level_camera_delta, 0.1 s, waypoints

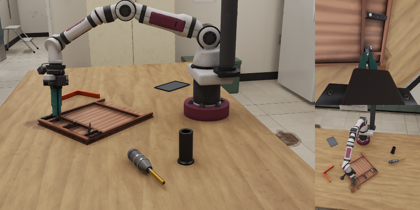R -374 458 1265, -2 97 -22, -66 -18 -73, 5. Camera 1254, -1 33 95, 100 2 0

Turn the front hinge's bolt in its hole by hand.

R501505498500499500502
